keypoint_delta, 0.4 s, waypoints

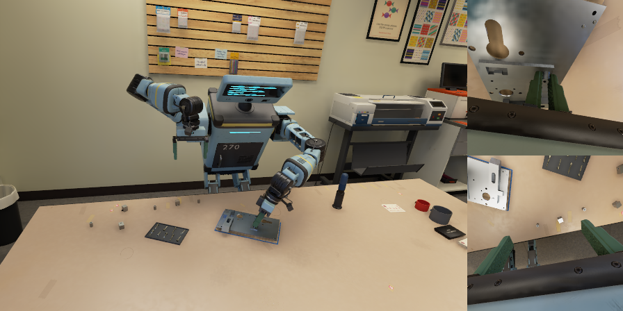R -146 440 1036, 0 100 0, -97 0 -26, 110. L 145 687 944, -41 91 -9, -24 -20 -95, 11. Base. Camera 731, 3 38 92, 100 -7 0

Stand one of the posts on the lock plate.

R500500500 L496500482508509534506500526 B500500500
